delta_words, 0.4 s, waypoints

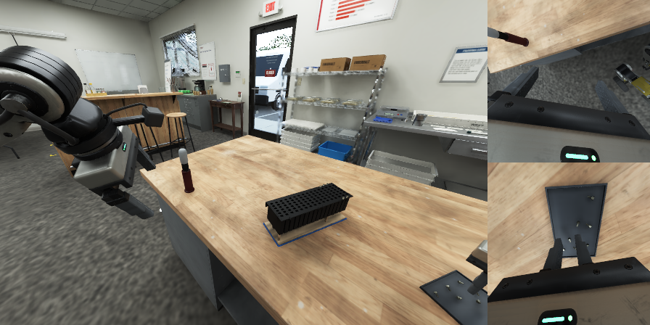R 557 443 194, 3 100 2, -44 0 90, 24. L -198 195 275, 11 91 41, 31 36 -88, 108. Base. Camera 484, 0 45 89, 100 0 0

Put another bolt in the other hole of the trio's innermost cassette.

R right 1 down 6 near 1 ccw 1 L right 0 B500500500
